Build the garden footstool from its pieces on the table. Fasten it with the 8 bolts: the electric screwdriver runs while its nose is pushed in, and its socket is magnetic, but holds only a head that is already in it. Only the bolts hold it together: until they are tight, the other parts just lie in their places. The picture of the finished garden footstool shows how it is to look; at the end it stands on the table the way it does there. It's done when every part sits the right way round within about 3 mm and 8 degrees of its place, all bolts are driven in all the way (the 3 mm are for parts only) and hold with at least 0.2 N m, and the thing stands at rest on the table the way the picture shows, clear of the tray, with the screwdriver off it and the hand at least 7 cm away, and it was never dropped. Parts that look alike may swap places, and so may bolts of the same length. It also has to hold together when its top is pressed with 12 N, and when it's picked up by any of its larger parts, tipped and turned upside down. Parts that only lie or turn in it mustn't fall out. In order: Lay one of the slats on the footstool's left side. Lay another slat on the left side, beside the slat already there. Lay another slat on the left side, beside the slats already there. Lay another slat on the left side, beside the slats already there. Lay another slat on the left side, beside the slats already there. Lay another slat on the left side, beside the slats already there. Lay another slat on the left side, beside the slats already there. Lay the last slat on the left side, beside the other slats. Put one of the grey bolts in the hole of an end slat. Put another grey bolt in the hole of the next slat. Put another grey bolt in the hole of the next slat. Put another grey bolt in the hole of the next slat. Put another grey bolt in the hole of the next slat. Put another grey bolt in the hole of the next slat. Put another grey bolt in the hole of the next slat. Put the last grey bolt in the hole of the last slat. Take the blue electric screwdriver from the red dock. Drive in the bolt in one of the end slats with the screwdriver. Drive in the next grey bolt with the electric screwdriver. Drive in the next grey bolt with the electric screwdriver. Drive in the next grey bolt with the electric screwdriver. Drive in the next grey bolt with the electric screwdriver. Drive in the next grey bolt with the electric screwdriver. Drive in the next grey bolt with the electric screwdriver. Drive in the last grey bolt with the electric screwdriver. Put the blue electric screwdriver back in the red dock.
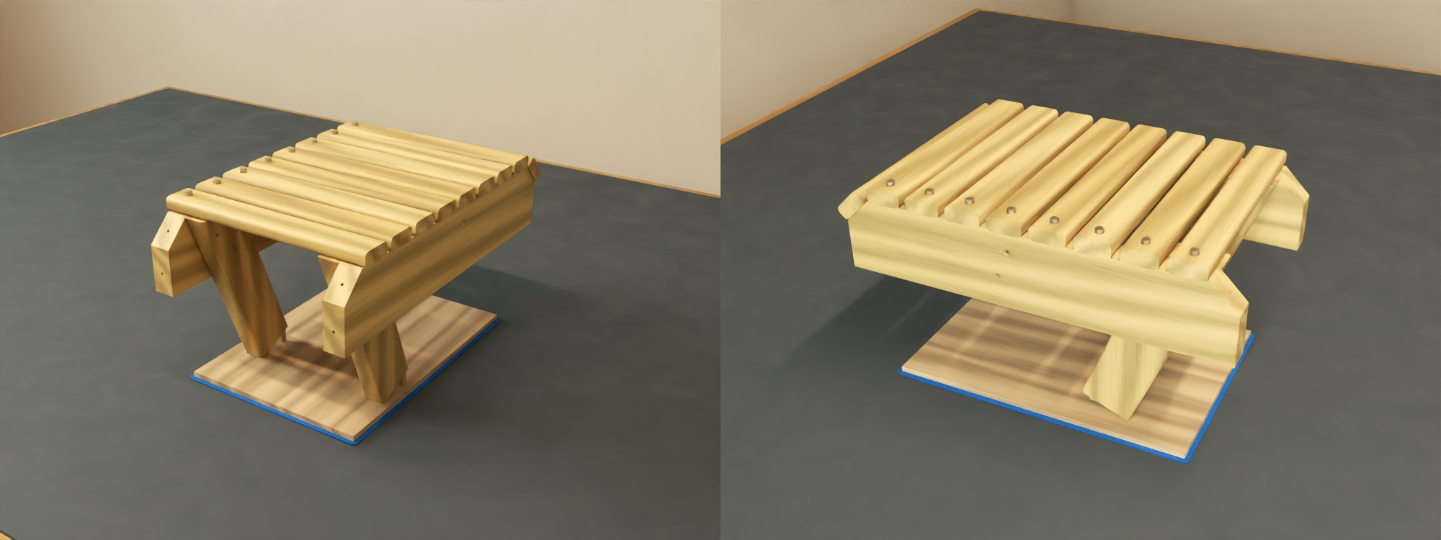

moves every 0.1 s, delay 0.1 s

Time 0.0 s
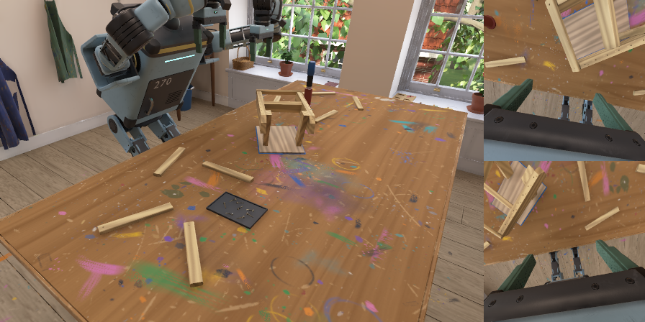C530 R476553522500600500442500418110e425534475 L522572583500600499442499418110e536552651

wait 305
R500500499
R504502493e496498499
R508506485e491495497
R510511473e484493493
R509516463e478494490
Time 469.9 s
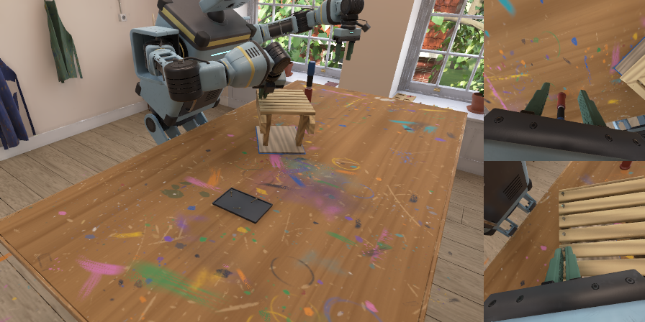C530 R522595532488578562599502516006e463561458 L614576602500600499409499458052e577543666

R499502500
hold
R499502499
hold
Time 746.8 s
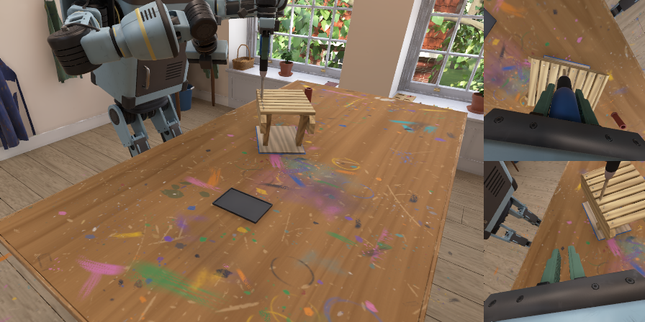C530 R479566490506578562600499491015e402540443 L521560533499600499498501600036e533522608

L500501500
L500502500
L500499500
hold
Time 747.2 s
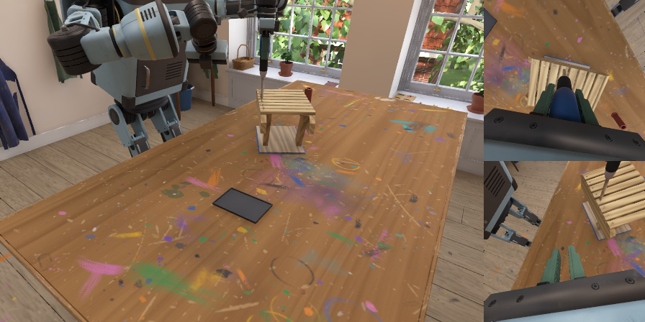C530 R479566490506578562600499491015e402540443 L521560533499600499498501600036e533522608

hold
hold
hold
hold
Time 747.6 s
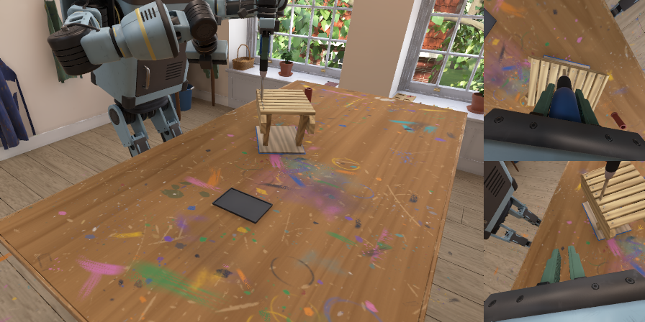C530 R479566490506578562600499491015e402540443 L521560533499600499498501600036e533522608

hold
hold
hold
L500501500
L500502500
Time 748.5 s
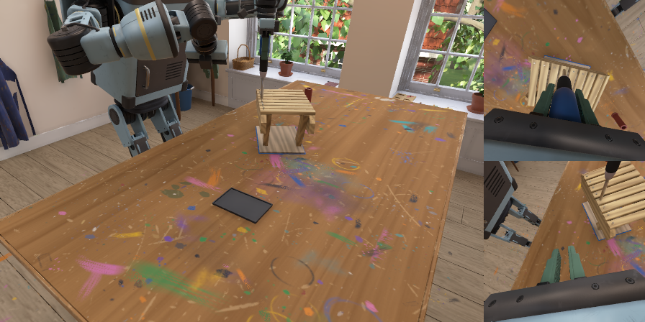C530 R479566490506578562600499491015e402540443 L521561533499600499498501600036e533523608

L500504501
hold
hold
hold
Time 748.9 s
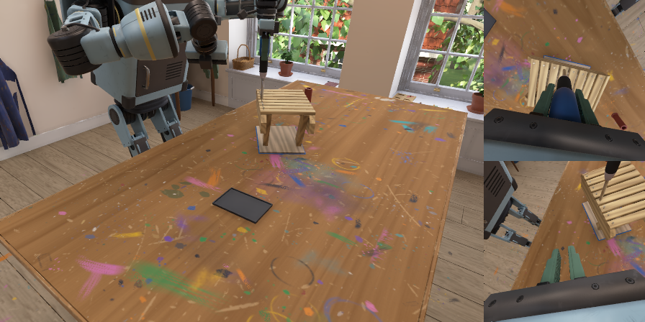C530 R479566490506578562600499491015e402540443 L521561533499600499498501600036e533523608

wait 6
L500504500
hold
L500505500
hold
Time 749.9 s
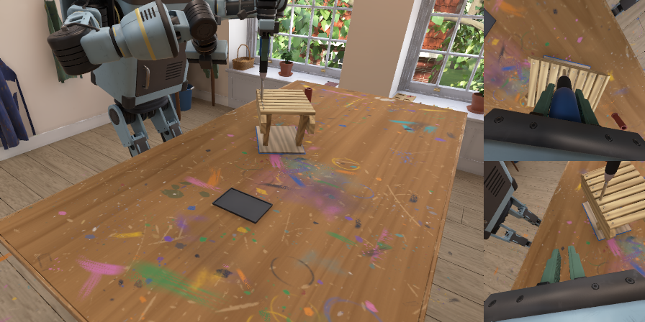C530 R479566490506578562600499491015e402540443 L521562533499600499498501600036e533523608

L500505500
hold
L500505500
hold
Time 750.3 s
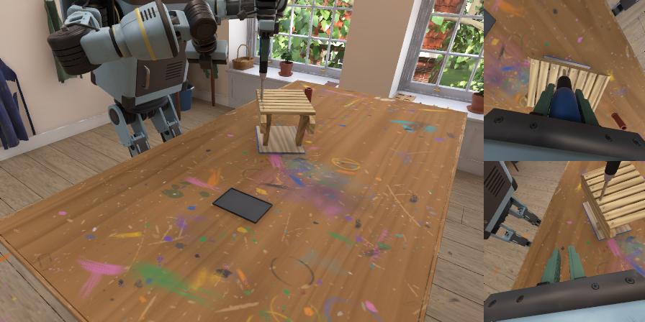C530 R479566490506578562600499491015e402540443 L521562533499600499498501600036e533523608

L500505500
L500505500
L500505500
L500505500
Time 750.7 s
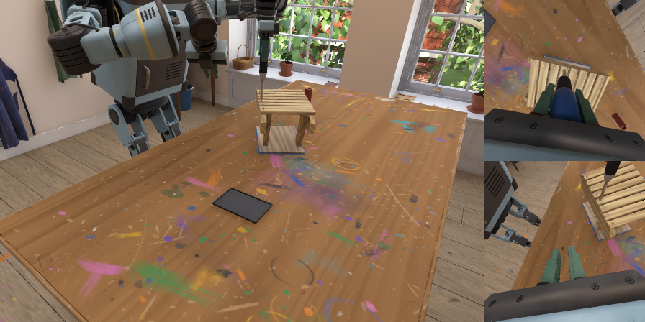C530 R479566490506578562600499491015e402540443 L521562533499600499498501600036e533523608

hold
L500506500
hold
L500505500
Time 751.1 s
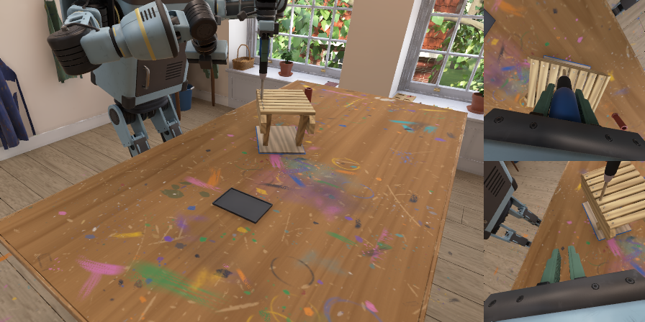C530 R479566490506578562600499491015e402540443 L521563533499600499498501600036e533523608

hold
hold
L500505500
hold
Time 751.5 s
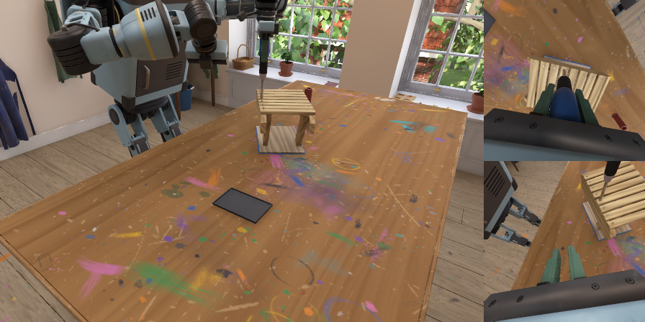C530 R479566490506578562600499491015e402540443 L521563533499600499498501600036e533523608

hold
L500505500
hold
L500506500
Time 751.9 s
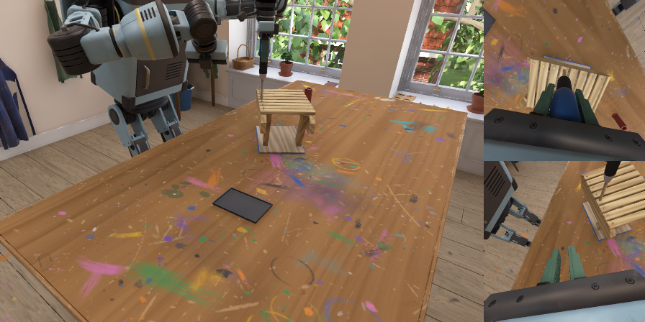C530 R479566490506578562600499491015e402540443 L521563533499600499498501600036e533523608

hold
L500505500
hold
hold
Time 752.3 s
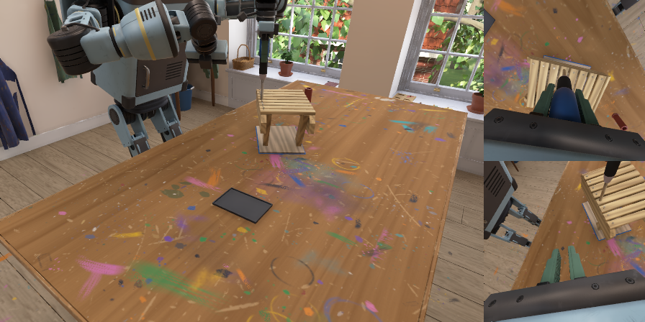C530 R479566490506578562600499491015e402540443 L521563533500600499498501600036e533524608

L500505500
hold
hold
L500506500
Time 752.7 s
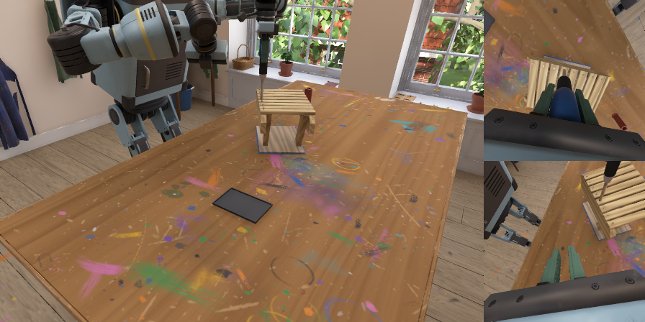C530 R479566490506578562600499491015e402540443 L521563533500600499498501600036e533524608

hold
L500505500
hold
hold
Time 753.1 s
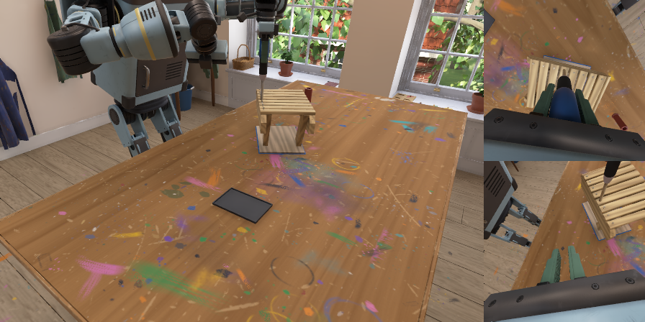C530 R479566490506578562600499491015e402540443 L521563533500600499498501600036e533524608

L500505500
hold
hold
L500505500
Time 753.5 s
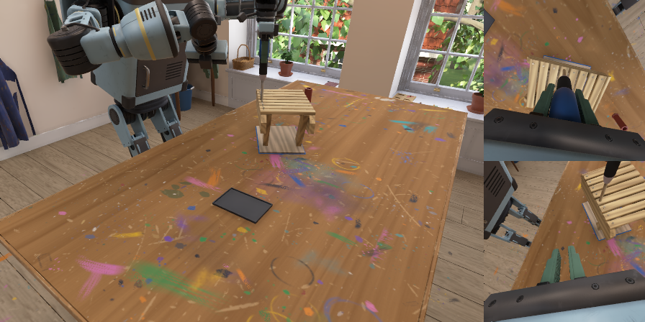C530 R479566490506578562600499491015e402540443 L521563533500600499498501600036e533524608

L500506500
hold
L500505500
hold
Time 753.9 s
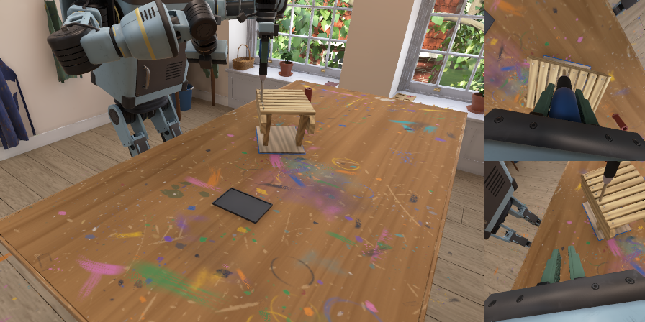C530 R479566490506578562600499491015e402540443 L521564533500600499498501600036e533524608

hold
hold
hold
hold
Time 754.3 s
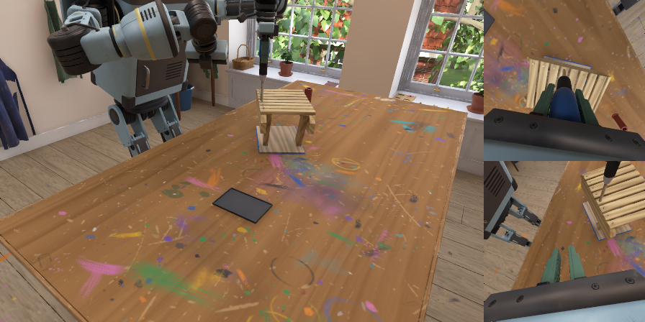C530 R479566490506578562600499491015e402540443 L521564533500600499498501600036e533524608

Le492573479
hold
hold
hold
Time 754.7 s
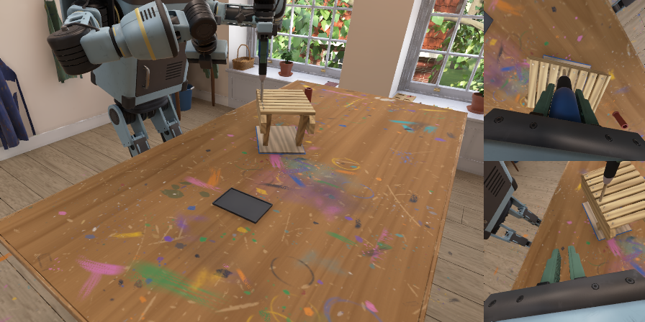C530 R479566490506578562600499491015e402540443 L521564533500600500498500600036e531541602

L500504501
L500504500
L500505500
hold
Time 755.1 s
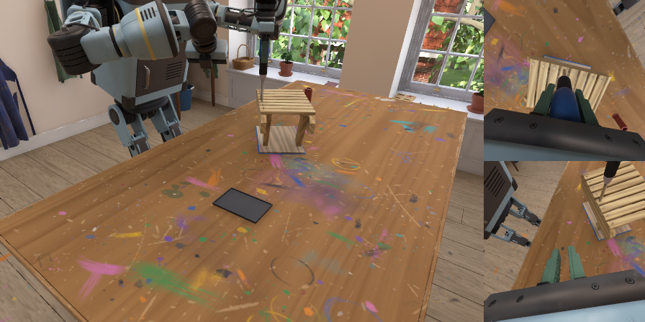C530 R479566490506578562600499491015e402540443 L521564533500600499498501600036e531542603

L500505500
hold
hold
L500506500
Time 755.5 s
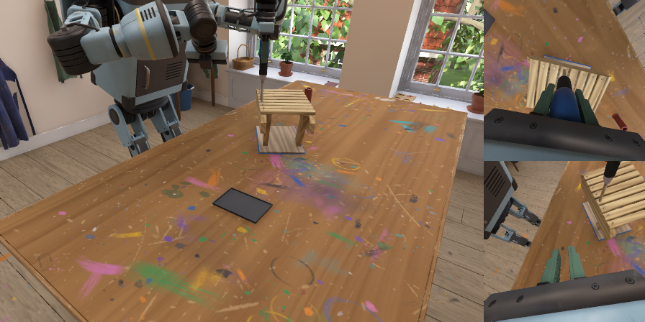C530 R479566490506578562600499491015e402540443 L521564533500600499498501600036e531542603

hold
hold
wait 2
L500505500
hold
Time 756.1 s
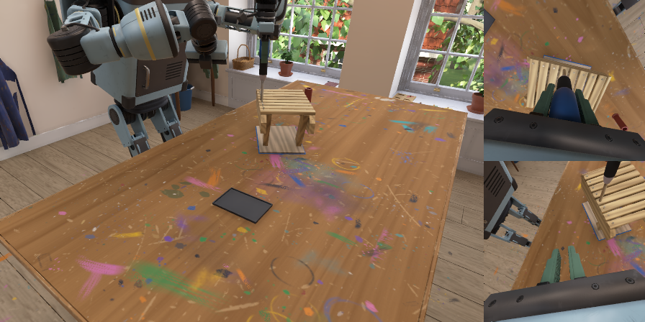C530 R479566490506578562600499491015e402540443 L521564533500600499498501600036e531542603

hold
hold
hold
hold
hold
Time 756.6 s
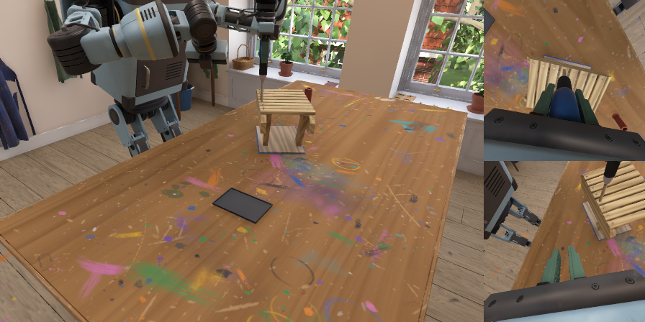C530 R479566490506578562600499491015e402540443 L521564533500600499498501600036e531542603

hold
hold
hold
hold
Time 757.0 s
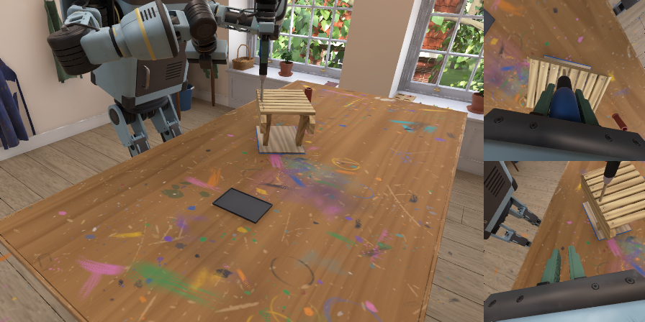C530 R479566490506578562600499491015e402540443 L521564533500600499498501600036e531542603

hold
hold
hold
hold
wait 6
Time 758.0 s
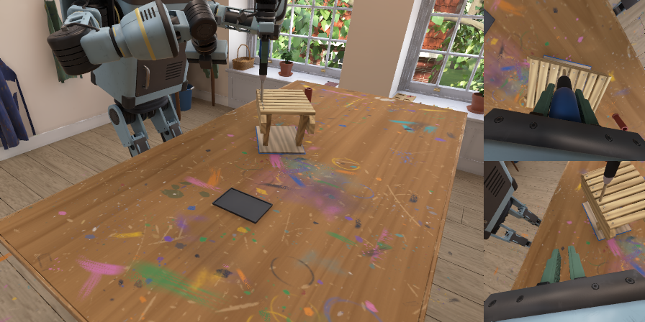C530 R479566490506578562600499491015e402540443 L521564533500600499498501600036e531542603

hold
L501502500
L501496500e501494501
L501492500
L500489501e501489501
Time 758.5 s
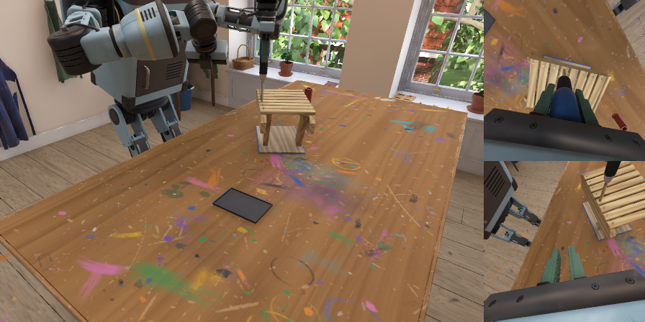C530 R479566490506578562600499491015e402540443 L521563533499600499498501600036e531540603

L499487499
L499492496e500487498
L500497492
L501498489e499489494
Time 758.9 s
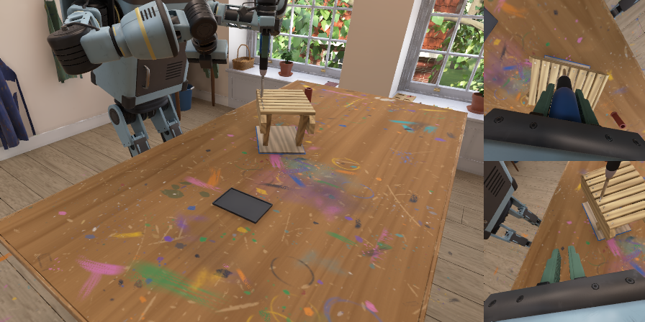C530 R479566490506578562600499491015e402539443 L521559532499600500498500600036e531535601

L499500488
L499498487e498490491
L499498489e498489493
L500500492e499491496
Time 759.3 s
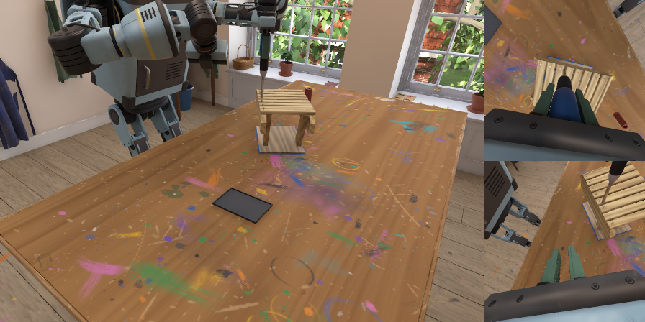C530 R479566490506578562600499491015e402540443 L521559527499600500498500600036e531531598

L500501495
hold
hold
hold
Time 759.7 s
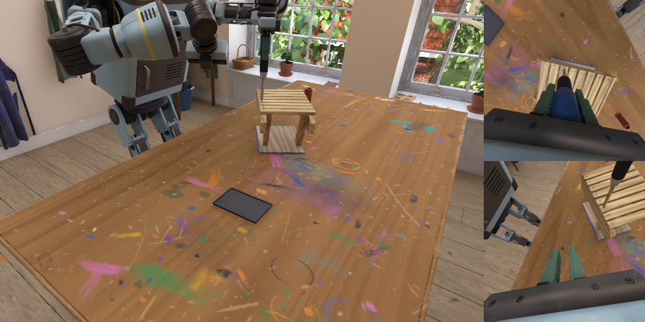C530 R479566490506578562600499491015e402540443 L521559525499600499498501600036e530530597

hold
hold
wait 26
Le500495501
L501500500
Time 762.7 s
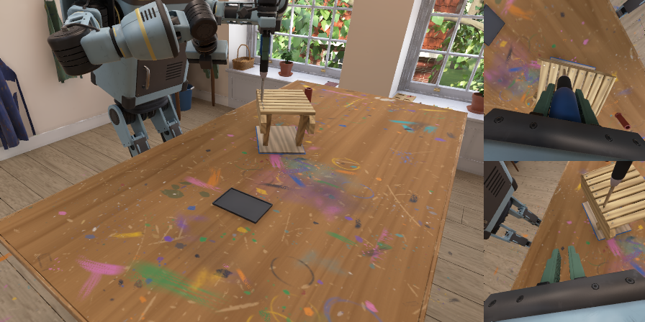C530 R479566490506578562600499491015e402540443 L521559525499600499498501600036e530529597

L501501500e500493502
Le501492502
L500500499
Le500494502
